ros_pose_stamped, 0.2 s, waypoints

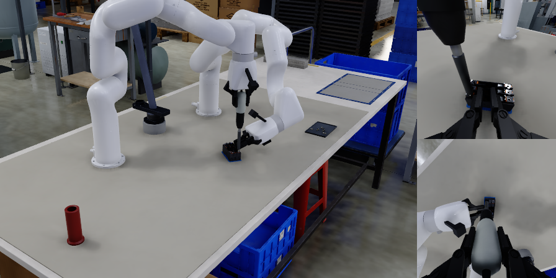R 446 -18 247, 0 0 -100, -57 -82 0, 36. L 434 22 56, -47 -82 -34, -87 50 0, 13. Camera 1234 -1352 788, -52 75 -41, 82 58 2
right_pose: {position: {x: 0.4456, y: -0.0178, z: 0.2467}, orientation: {x: -0.954, y: 0.300, z: 0.000, w: 0.002}}
right_gripper: {position: 0.0362}
left_pose: {position: {x: 0.4342, y: 0.0218, z: 0.0559}, orientation: {x: 0.409, y: -0.707, z: 0.288, w: 0.499}}
left_gripper: {position: 0.0130}

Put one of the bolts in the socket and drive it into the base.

right_pose: {position: {x: 0.4456, y: -0.0178, z: 0.2457}, orientation: {x: -0.954, y: 0.300, z: 0.000, w: 0.003}}
right_gripper: {position: 0.0000}
left_pose: {position: {x: 0.4342, y: 0.0219, z: 0.0557}, orientation: {x: 0.410, y: -0.708, z: 0.287, w: 0.499}}
